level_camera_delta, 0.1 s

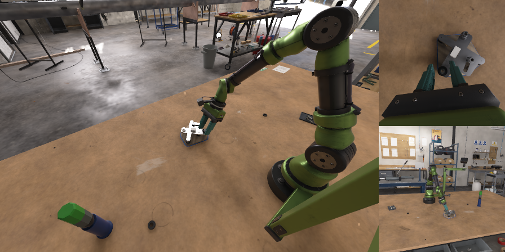R 71 485 470, -35 91 -23, -54 0 84, 38. Camera 550, 0 70 71, 100 0 0

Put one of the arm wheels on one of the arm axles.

R500500500500500500501
